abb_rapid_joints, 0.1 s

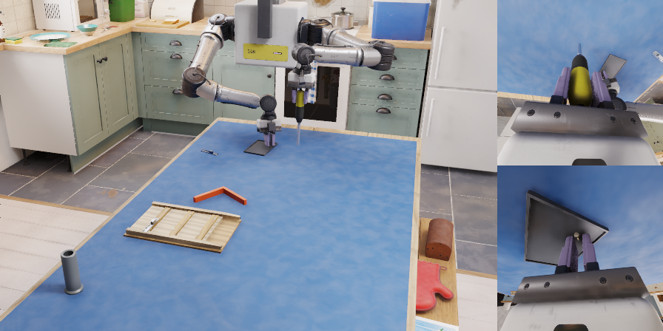R joints 64 5 -108 104 -133 76 -103, 338 94 19, 18 11 -98, -54 84 0, 12. L joints 82 54 -80 115 85 -94 62, 481 250 270, 5 -1 -100, 3 -100 1, 32. Torso joints 503. Base. Camera 2425 655 877, -87 -27 -41, -30 95 0
T_ROB_R: MoveAbsJ [63.7,4.7,-107.9,104.2,-132.9,75.9,-103.2], vmax, fine, tool0;
T_ROB_R: g_MoveTo 12.2;
T_ROB_L: MoveAbsJ [82.1,53.7,-79.8,114.7,84.8,-93.7,61.9], vmax, fine, tool0;
T_ROB_L: g_MoveTo 31.8;
Set_torso [503.4];
Set_base [0.0,0.0,0.0];

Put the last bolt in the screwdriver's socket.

T_ROB_R: MoveAbsJ [63.6,4.7,-108.1,104.1,-133.1,75.8,-103.2], vmax, fine, tool0;
T_ROB_R: g_MoveTo 0.0;
T_ROB_L: MoveAbsJ [82.2,53.7,-79.8,114.7,84.9,-93.8,61.9], vmax, fine, tool0;
T_ROB_L: g_MoveTo 0.0;
